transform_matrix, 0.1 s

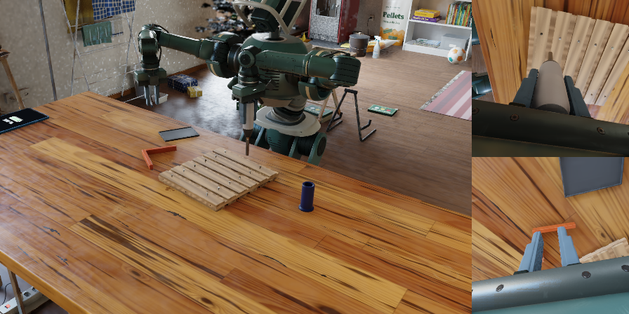R 386 -301 944, 0 1 -100, -88 47 1, 23. L 352 116 973, 1 1 -100, 99 -17 0, 37. Base. Camera 1589 964 1592, -72 -52 -45, -59 80 2
right matrix: -0.469 -0.883 -0.004 0.386 -0.883 0.469 0.010 -0.301 -0.007 0.008 -1.000 0.944; gripper: 0.023
left matrix: 0.171 0.985 0.007 0.352 0.985 -0.171 0.014 0.116 0.015 0.004 -1.000 0.973; gripper: 0.037
base: 0.000 0.000 0.000

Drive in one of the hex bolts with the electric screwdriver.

right matrix: -0.469 -0.883 -0.004 0.386 -0.883 0.469 0.011 -0.301 -0.008 0.008 -1.000 0.944
left matrix: 0.197 0.980 0.007 0.340 0.980 -0.197 0.014 0.068 0.015 0.004 -1.000 0.969; gripper: 0.000
